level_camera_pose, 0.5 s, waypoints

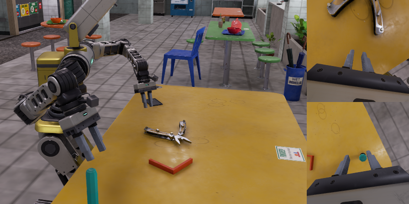R -153 459 869, 42 89 -19, -40 -1 -92, 51. L -18 643 1743, 18 95 -26, -83 1 -56, 23. Base. Camera 747, 0 34 94, 100 -1 0
R462615467542589481460499408051 L495661686518595474417501444023 B500500500

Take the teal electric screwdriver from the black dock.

R461618464542588479455500411051
